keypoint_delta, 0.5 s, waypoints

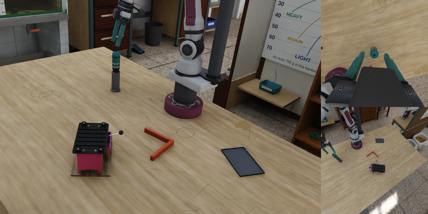R -157 455 1371, -23 97 -10, -38 0 92, 60. Camera 699, 5 49 87, 100 -9 0

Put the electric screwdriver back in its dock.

done
